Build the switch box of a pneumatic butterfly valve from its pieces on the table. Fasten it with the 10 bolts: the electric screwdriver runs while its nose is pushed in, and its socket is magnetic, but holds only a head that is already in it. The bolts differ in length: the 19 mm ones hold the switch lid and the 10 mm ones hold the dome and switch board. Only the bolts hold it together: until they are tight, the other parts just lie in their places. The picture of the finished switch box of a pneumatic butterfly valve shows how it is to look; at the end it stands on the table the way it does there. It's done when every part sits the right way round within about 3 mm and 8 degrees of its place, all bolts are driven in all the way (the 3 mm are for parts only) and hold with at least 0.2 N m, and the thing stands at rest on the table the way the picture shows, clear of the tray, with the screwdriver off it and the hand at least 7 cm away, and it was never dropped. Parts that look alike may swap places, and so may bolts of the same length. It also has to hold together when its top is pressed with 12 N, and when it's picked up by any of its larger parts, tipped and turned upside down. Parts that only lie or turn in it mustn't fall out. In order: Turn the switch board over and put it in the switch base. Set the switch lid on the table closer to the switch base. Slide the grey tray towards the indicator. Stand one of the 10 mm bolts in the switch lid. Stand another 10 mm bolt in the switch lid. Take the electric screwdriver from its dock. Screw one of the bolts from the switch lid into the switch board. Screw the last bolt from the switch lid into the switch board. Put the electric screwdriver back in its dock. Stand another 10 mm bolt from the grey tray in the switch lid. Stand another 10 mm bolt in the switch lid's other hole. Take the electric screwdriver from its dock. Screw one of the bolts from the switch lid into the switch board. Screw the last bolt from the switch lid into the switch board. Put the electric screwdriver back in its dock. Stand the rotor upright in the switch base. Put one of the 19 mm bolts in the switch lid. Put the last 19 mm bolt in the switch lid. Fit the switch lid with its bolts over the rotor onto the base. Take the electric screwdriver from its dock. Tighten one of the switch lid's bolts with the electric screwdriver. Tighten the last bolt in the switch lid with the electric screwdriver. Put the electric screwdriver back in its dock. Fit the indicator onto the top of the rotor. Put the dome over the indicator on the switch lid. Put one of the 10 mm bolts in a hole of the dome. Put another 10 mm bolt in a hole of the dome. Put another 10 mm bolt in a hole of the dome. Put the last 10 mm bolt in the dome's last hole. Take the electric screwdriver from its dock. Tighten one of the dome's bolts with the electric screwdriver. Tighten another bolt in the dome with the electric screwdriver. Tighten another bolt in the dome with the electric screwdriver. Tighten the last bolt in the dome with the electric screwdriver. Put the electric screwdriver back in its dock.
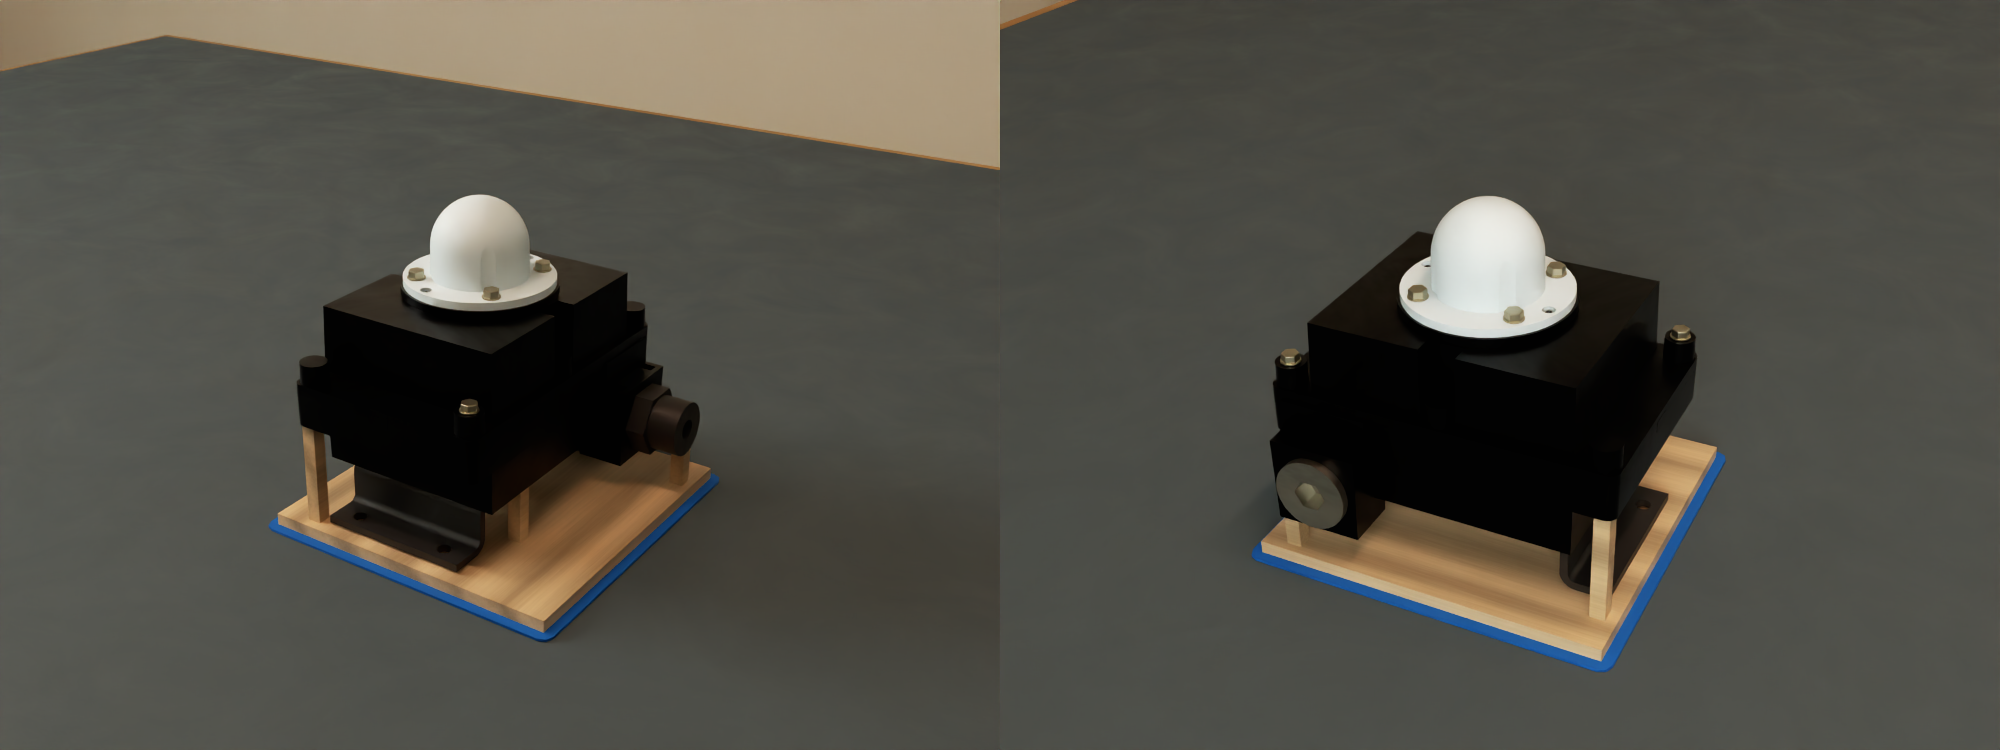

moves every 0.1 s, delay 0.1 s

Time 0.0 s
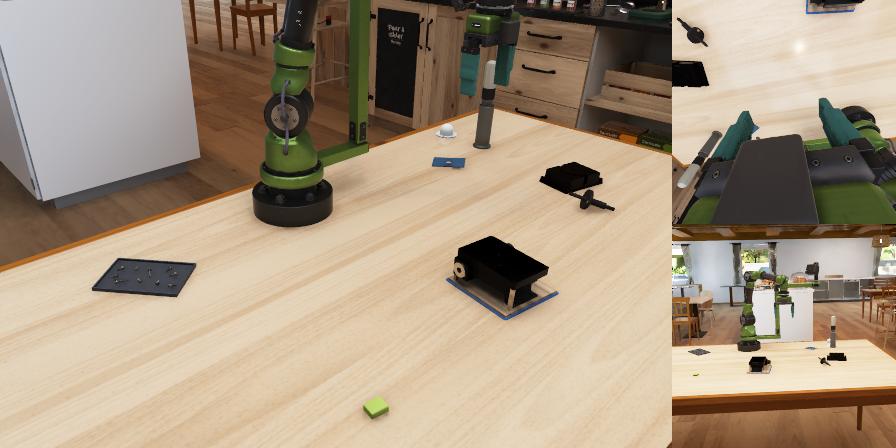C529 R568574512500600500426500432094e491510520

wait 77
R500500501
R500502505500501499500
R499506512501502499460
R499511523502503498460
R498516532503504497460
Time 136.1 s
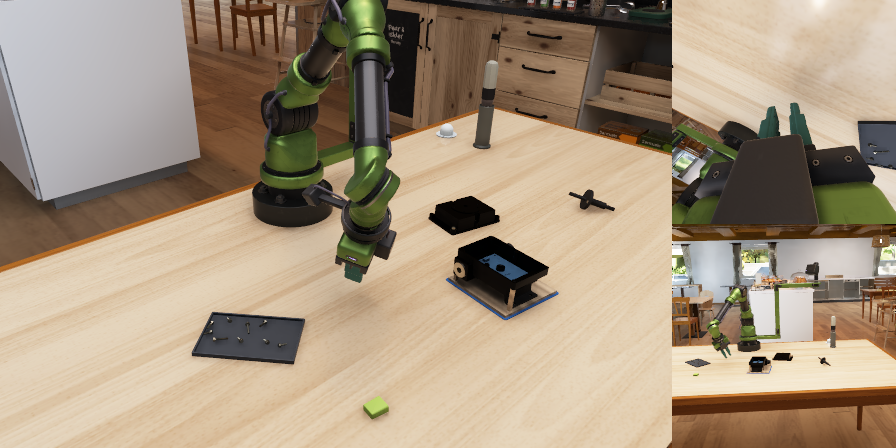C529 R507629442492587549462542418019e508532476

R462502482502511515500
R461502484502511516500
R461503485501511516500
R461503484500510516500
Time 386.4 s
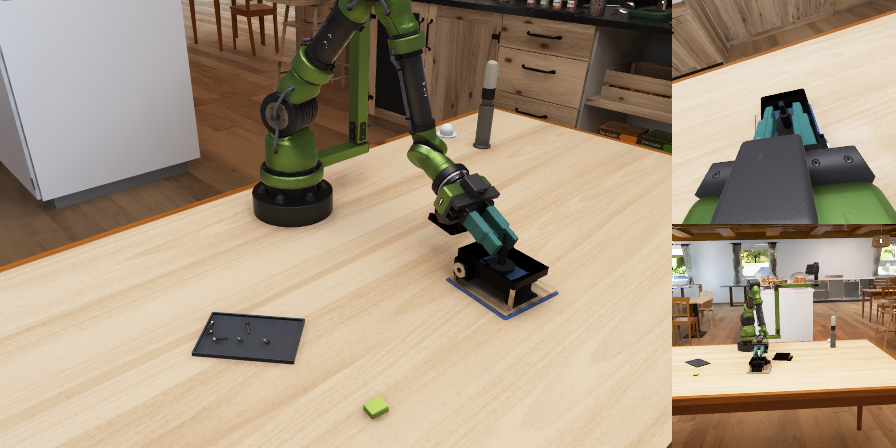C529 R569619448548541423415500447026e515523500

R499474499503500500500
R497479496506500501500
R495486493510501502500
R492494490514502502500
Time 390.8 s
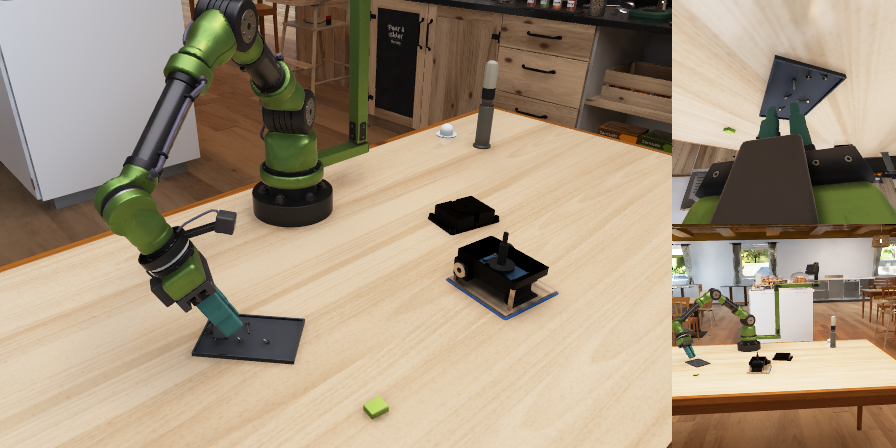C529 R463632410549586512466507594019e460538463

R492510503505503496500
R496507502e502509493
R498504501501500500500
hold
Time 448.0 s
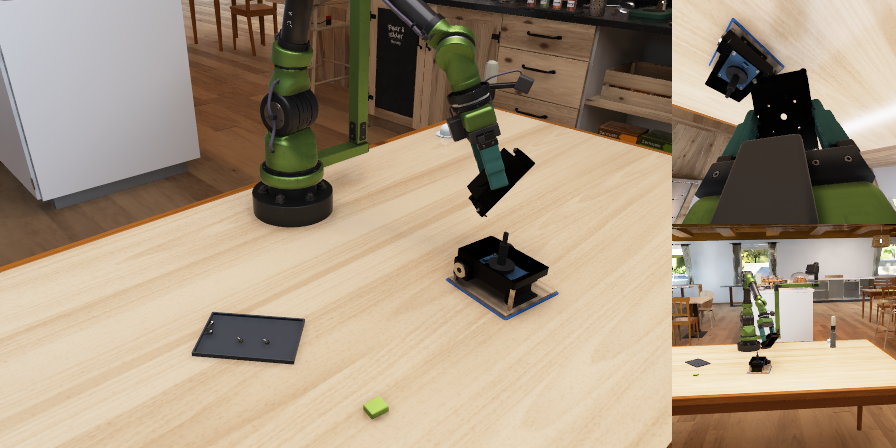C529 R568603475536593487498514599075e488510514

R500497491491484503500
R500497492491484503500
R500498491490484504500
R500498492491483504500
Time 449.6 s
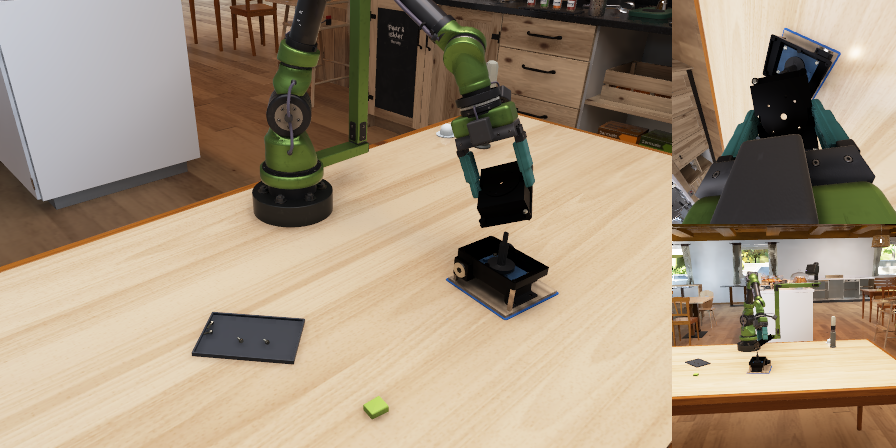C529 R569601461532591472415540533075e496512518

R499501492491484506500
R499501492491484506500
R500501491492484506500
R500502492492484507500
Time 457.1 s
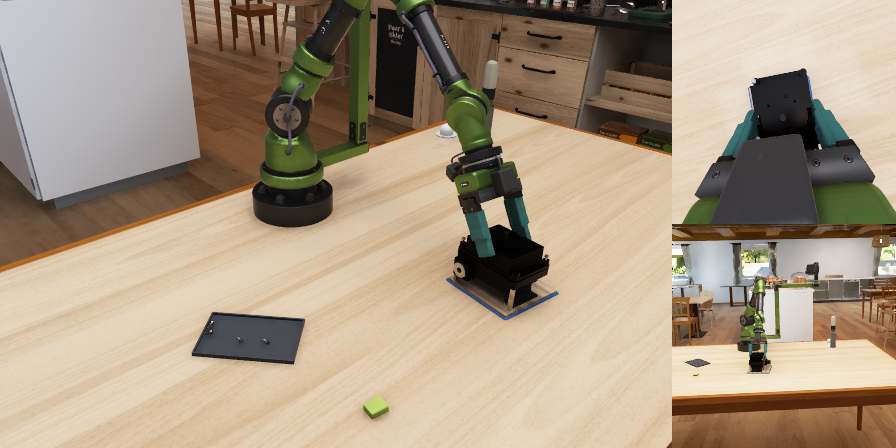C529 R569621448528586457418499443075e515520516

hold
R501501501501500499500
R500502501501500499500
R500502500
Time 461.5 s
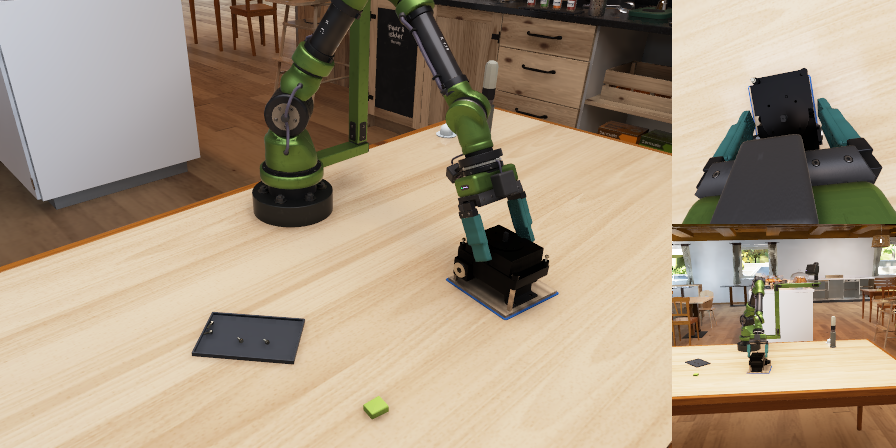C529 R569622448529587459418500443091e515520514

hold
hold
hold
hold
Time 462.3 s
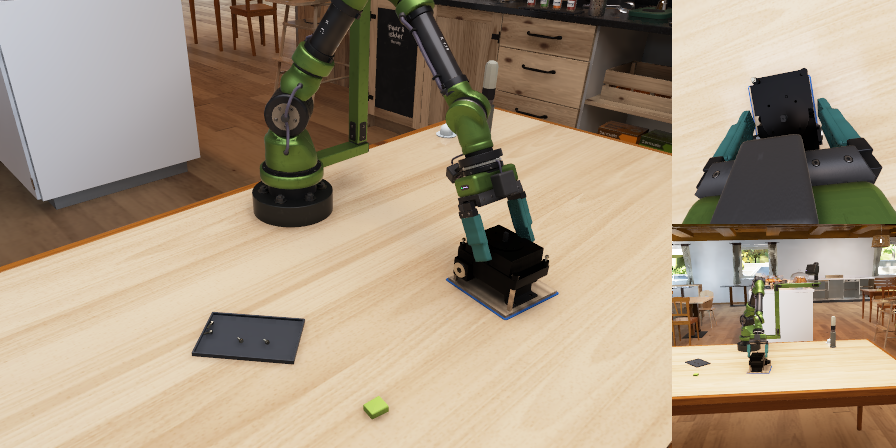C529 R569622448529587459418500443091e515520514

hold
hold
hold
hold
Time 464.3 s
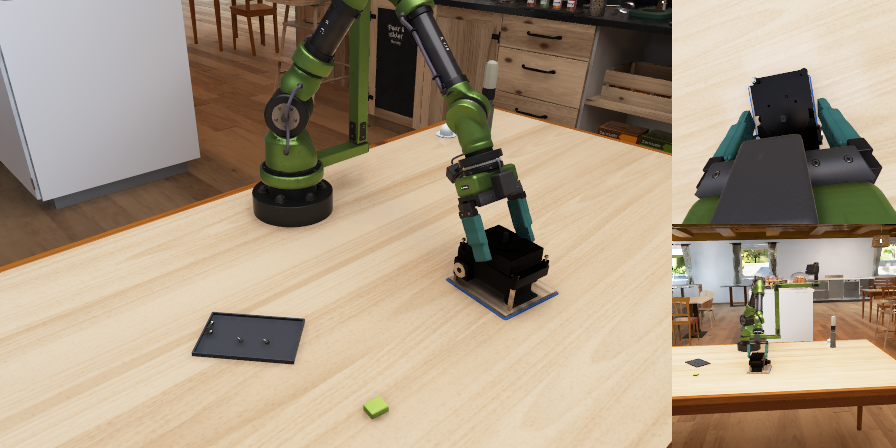C529 R569622448529587459418500443091e515520514

hold
hold
hold
hold
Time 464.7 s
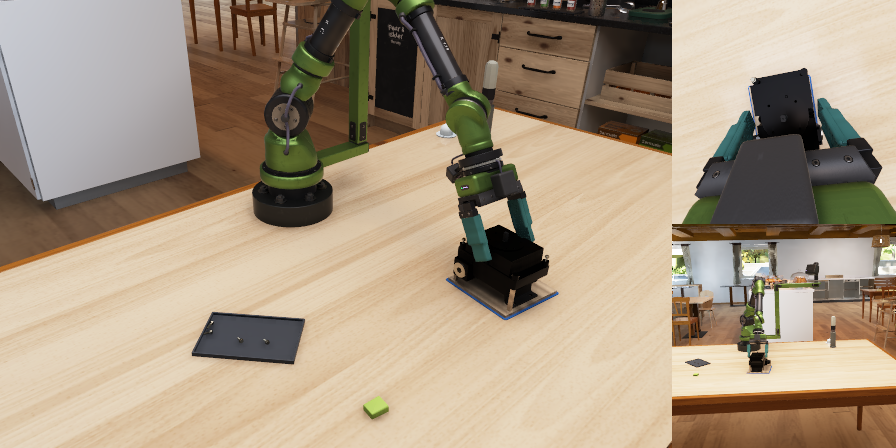C529 R569622448529587459418500443091e515520514

hold
hold
hold
hold
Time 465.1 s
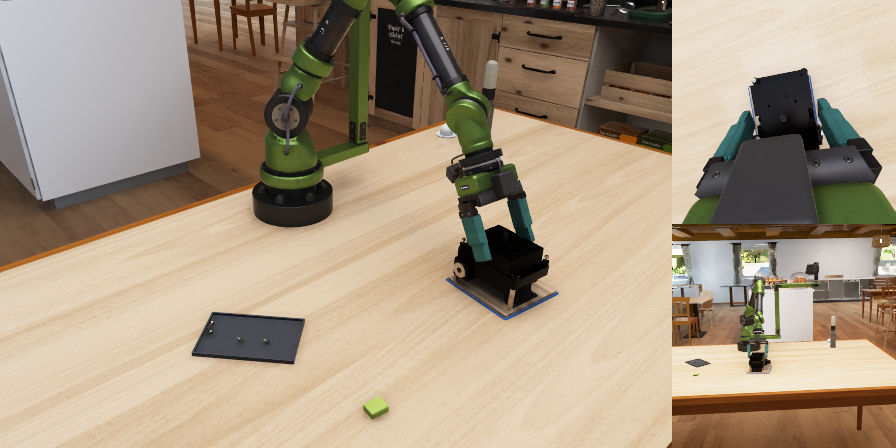C529 R569622448529587459418500443091e515520514

hold
hold
hold
hold
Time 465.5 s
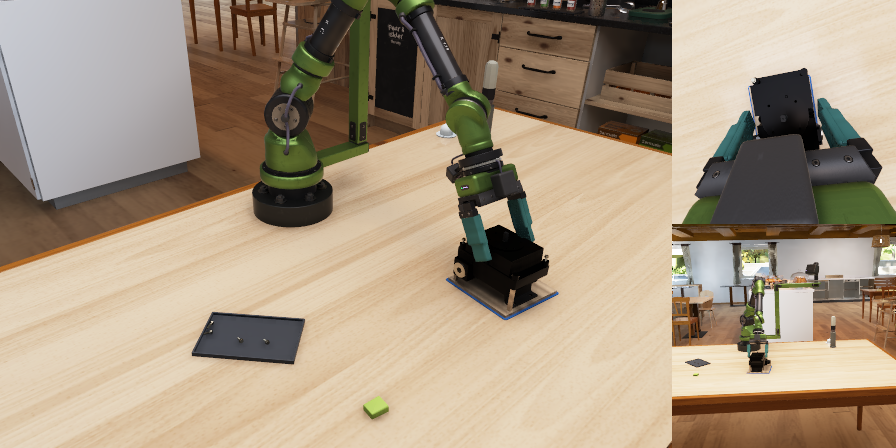C529 R569622448529587459418500443091e515520514

hold
hold
hold
hold
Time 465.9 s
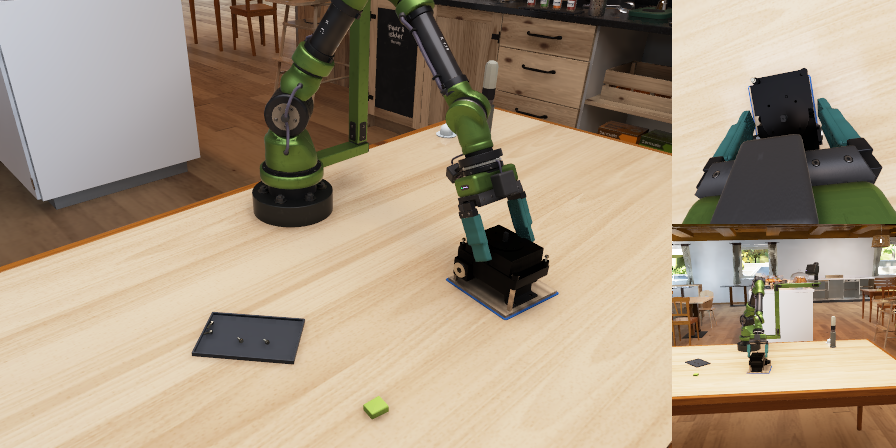C529 R569622448529587459418500443091e515520514

hold
R500498500
R499495500
R500489500
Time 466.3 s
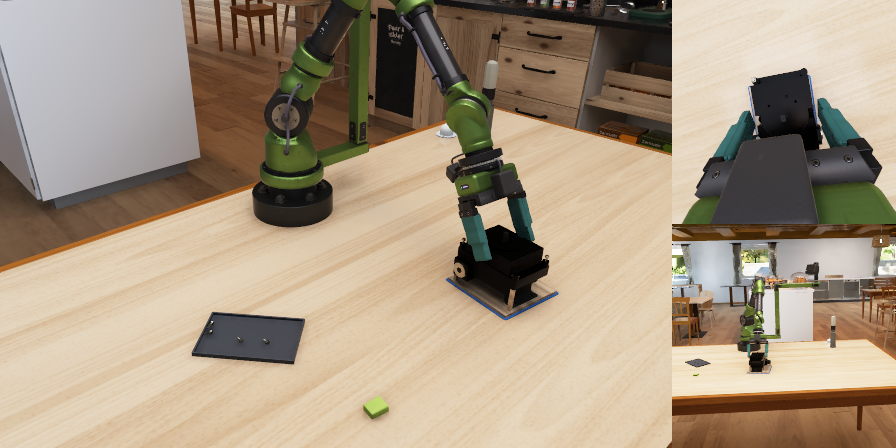C529 R569622448529587459418500443091e515520514

R501483500501501500500
R503479502502502499500
R506479505503505498500
R511481510505508497500
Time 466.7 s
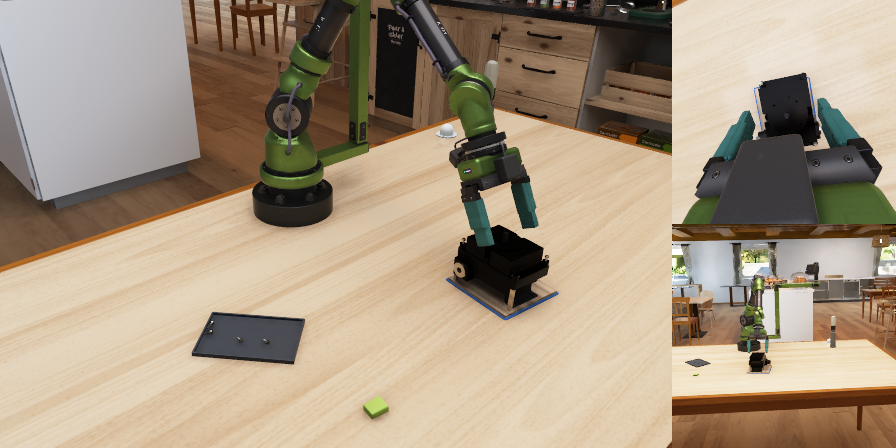C529 R570614448529587460417502445091e511518516

R515485514508511497500
R517489517510514496461
R519492518510515496500
R519493520510516496500
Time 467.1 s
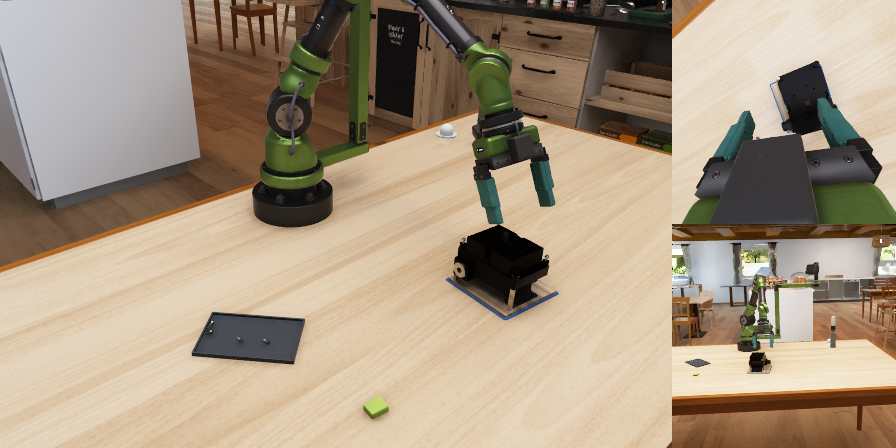C529 R576608455526590466408512462091e511517520

R519493522510516496500
R519493522510516496500
R519493522510516497500
R518492524510516497500e504503500
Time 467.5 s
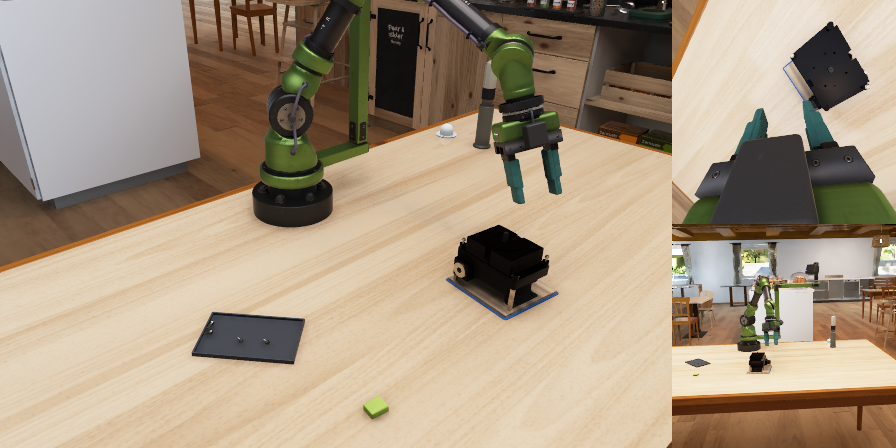C529 R584605464524593474403521487052e514519523

R518493525510516497500
R517492524510516498500e505503499
R517493525510516499500e505503498
R516492524510517499500
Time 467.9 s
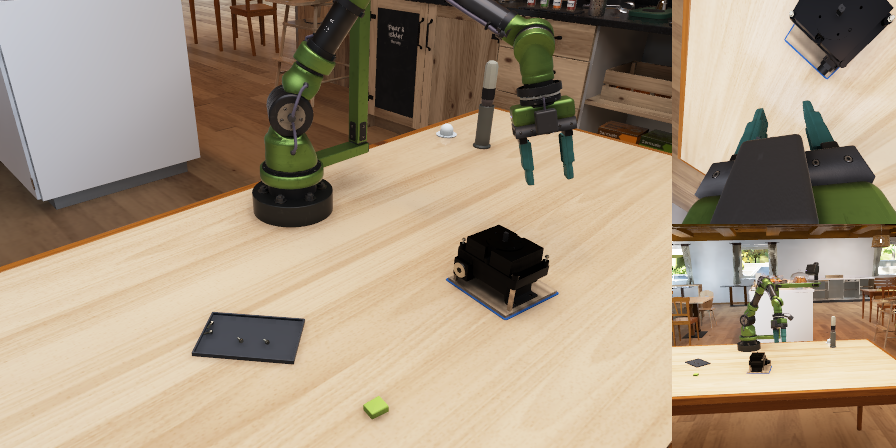C529 R592602475522596482404524514052e517521524

R516492525510517499500
R515493526509517499500e506504500
R514493527509517499500
R513493527509517500500
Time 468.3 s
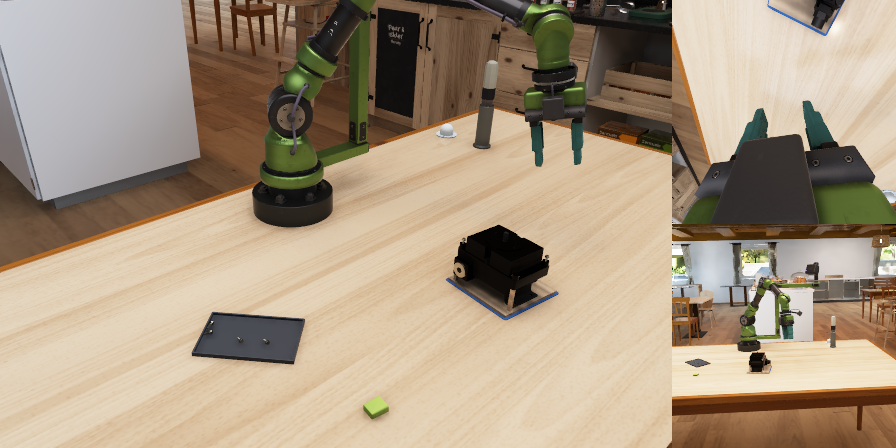C529 R598598486519598490411521541052e519522524

R513494528510517501500e506504500
R512494529509517501500e505503496
R511494529509517501500
R511494530509517502500
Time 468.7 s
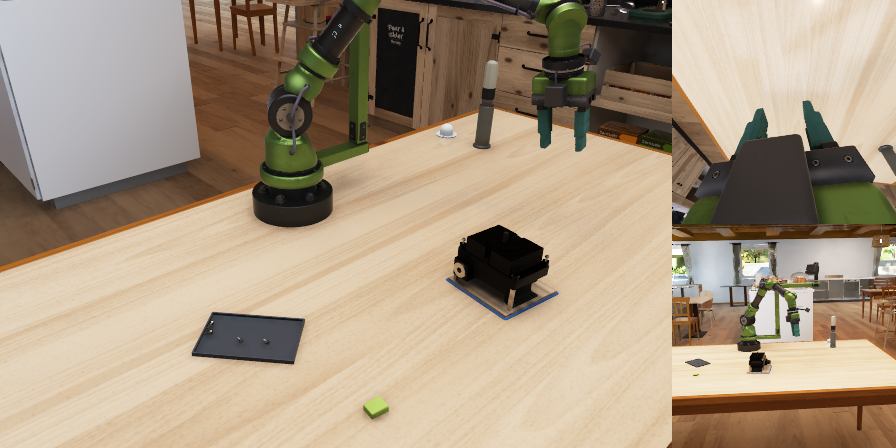C529 R604596498516599499425513564052e522524524

R511494529509517502500
R510493529508517502500e506505500
R509494530508518503500
R509494529508518503500
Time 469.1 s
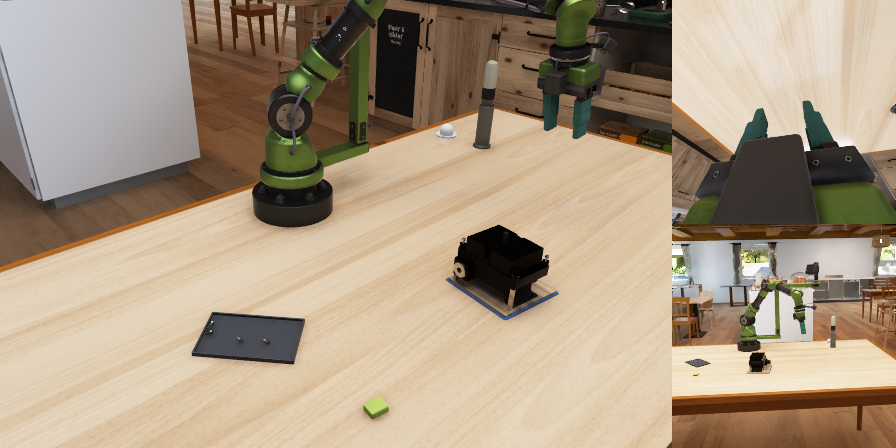C529 R608593511514599507444502583052e524526525

R509495531509517504500e507506499
R508495532509517504500
R506494532508517504500
R505494533508517505500e505505502
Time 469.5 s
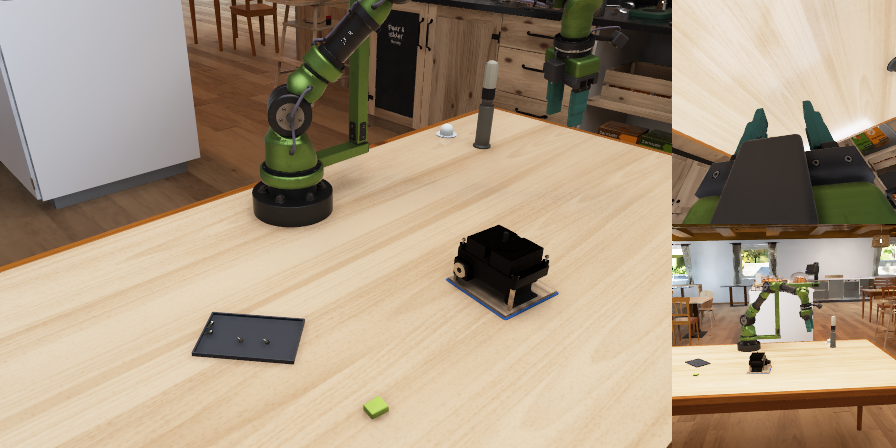C529 R611590524511598516467489594052e527529525

R505494533508517505500
R505494532507517506500e506506501
R504494533507517506500
R503494533507517506500e506506501
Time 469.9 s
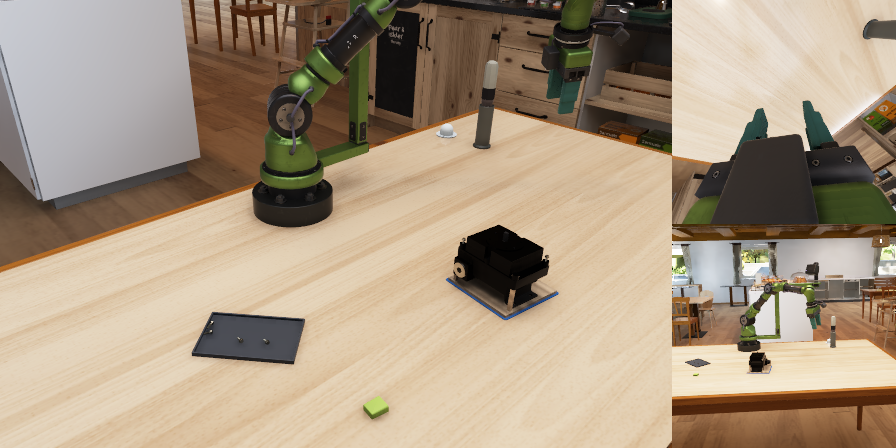C529 R613588538508597524493477597052e530531526

R501494534508517507500
R500494533508517507500
R500494534507516507500e505505503
R499493534507516508500
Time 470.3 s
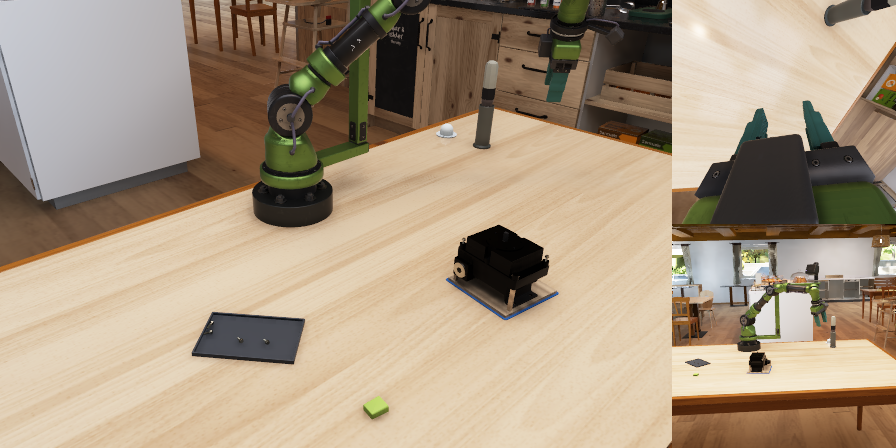C529 R613585553506594532520467592052e532533528

R499493533507516508500
R497493535507516509500e504506505
R496494536506516509500
R497495535506516509500e504506505
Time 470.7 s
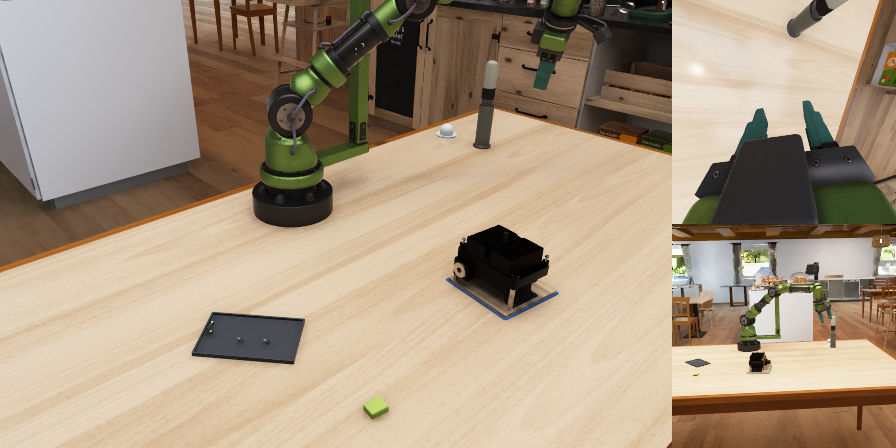C529 R612582568503591540546463581052e534536530

R496496536506516509500
R495496533506516510500e504505504
R493495533506515511500
R493494532506515511500e503505504
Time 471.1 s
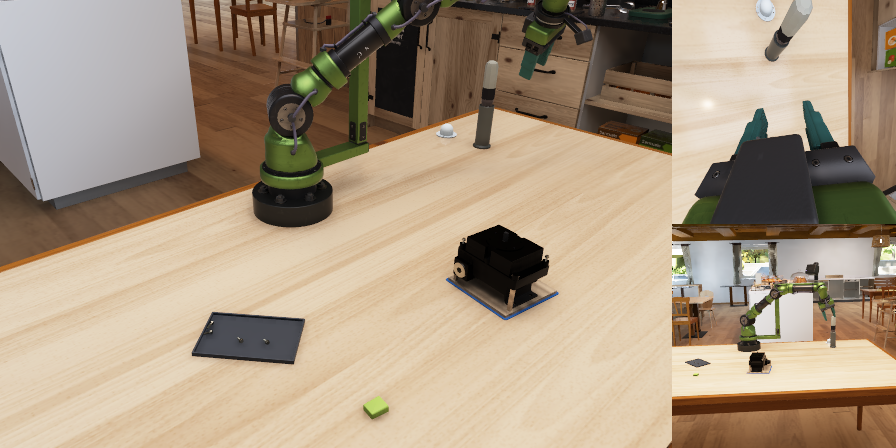C529 R610581583500588547568465564052e536538533

R492493535506515510500
R492494534506515511500e501503505
R490494534506514512500
R489495532506514512500e500501504
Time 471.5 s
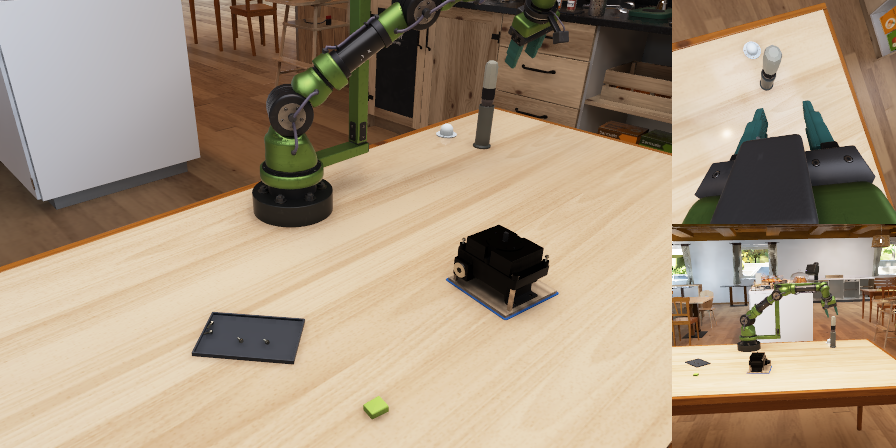C529 R607578597498583555586473544052e536540535

R487494533506514512500
R487494532505514512500e498499505
R486495533505513512500
R487498530504512511500e499500505
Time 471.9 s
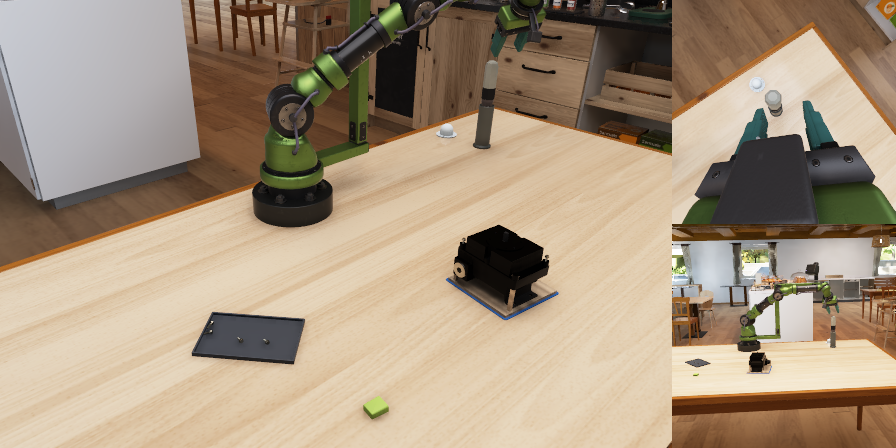C529 R601575611495578562596487523052e536540538

R489500525504510510500
R492502517503507507500
R495503511502504504500
R498503505
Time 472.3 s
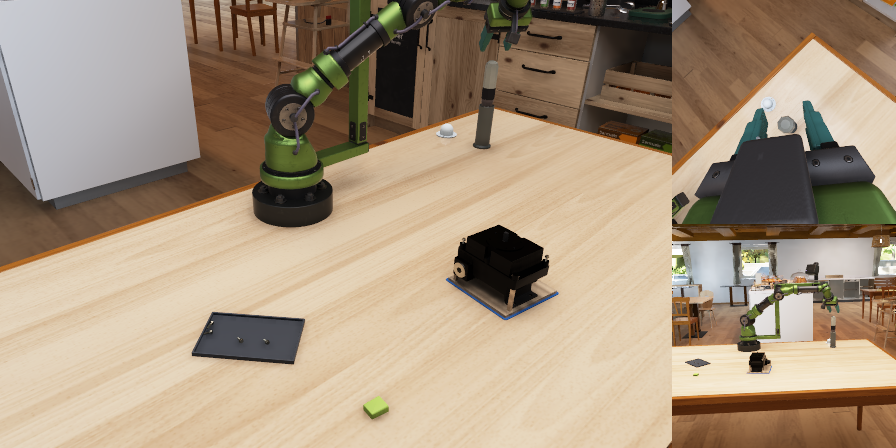C529 R596576621494575566599499510052e535540540

R499502502500500501500
hold
R500500500
hold
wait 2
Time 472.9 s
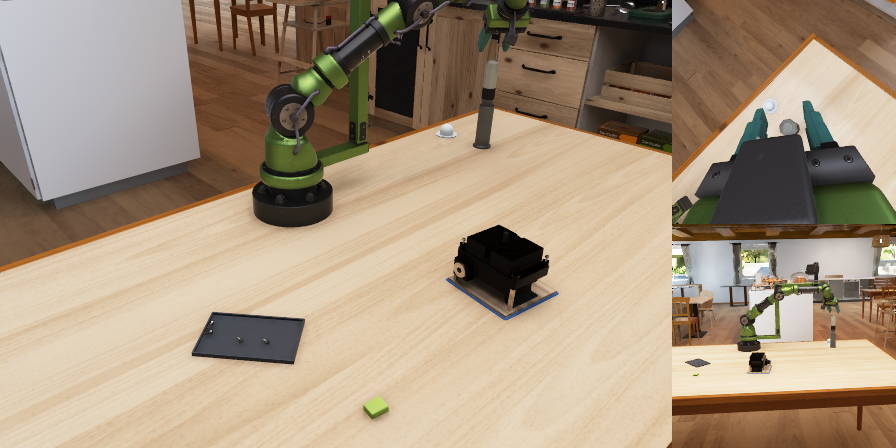C529 R596576622493574567600500510052e535540541

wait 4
R500503500
R499507499e501500495
R499515499
R499521500
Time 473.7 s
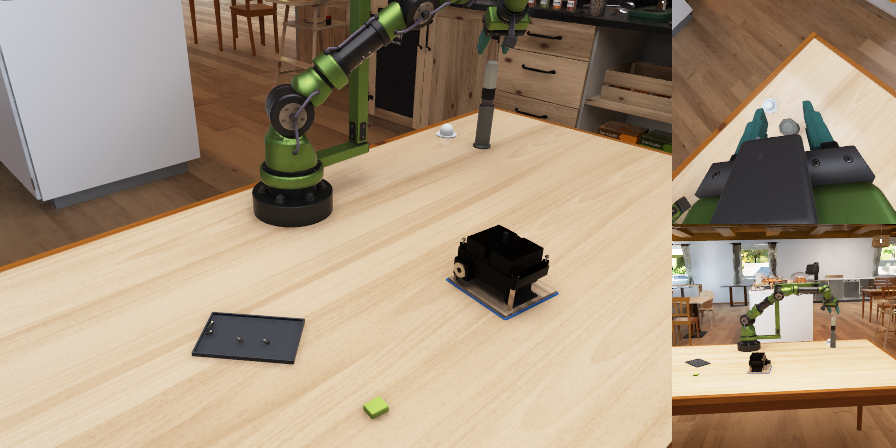C529 R596579622493574567600500510052e535540540

R499527500
R500531499
R500530499
R500527500
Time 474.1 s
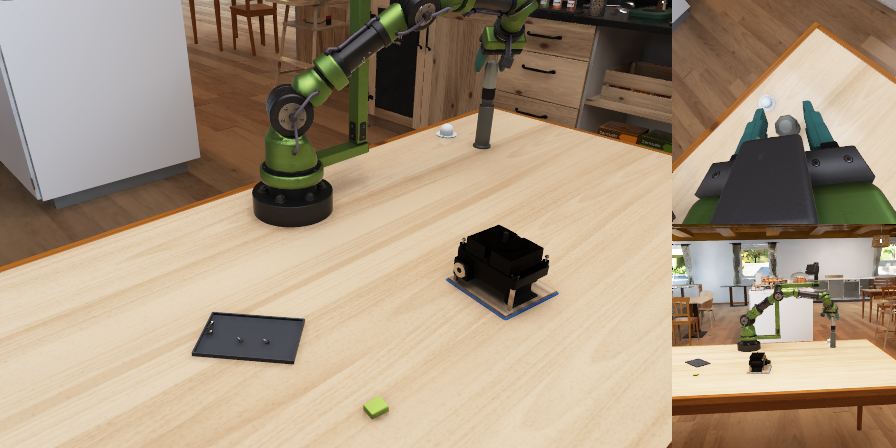C529 R596591622493574567600500510052e536540538

R500522500
R500516500
R501509500
R500505500e503503497
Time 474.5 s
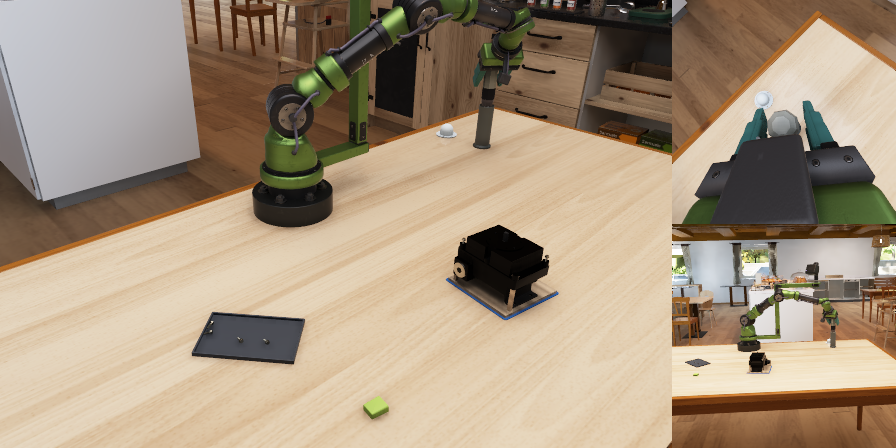C529 R596599622493574567600500510052e537542538

R500502500
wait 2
R500500501500500500460
R500500500500500500460
R500500500500500500460
hold
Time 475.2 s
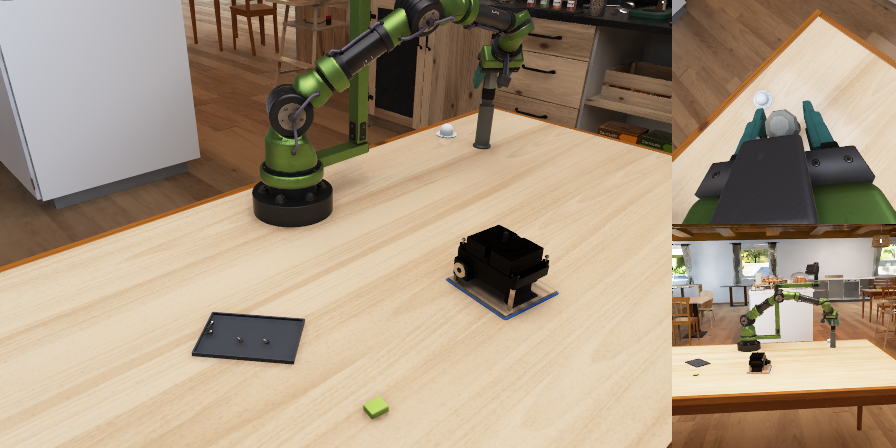C529 R596600622493574567600500510052e538543537

hold
R500500500500500500464
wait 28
R500498500
R500494500
